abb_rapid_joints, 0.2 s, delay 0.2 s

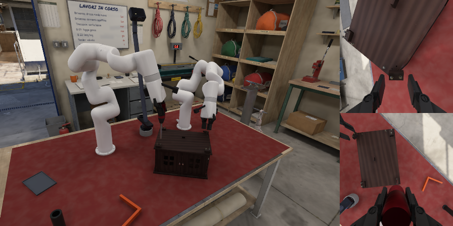R joints 18 -26 7 119 10 70 -21, 418 -123 398, 22 22 -95, 70 -72 0, 36. L joints 65 -50 -53 155 -39 42 -59, 417 213 215, 30 -32 -90, -92 13 -36, 47. Camera 1110 -556 762, -74 52 -42, 55 83 5
T_ROB_R: MoveAbsJ [18.2,-25.9,6.9,119.3,9.7,69.6,-21.5], vmax, fine, tool0;
T_ROB_R: g_MoveTo 36.5;
T_ROB_L: MoveAbsJ [64.7,-50.5,-52.5,154.9,-39.1,41.8,-59.3], vmax, fine, tool0;
T_ROB_L: g_MoveTo 47.1;

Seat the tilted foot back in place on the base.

T_ROB_R: MoveAbsJ [18.2,-25.8,6.8,119.1,9.7,69.8,-21.5], vmax, fine, tool0;
T_ROB_R: g_MoveTo 26.7;
T_ROB_L: MoveAbsJ [66.9,-47.3,-55.5,154.7,-39.6,38.6,-59.9], vmax, fine, tool0;
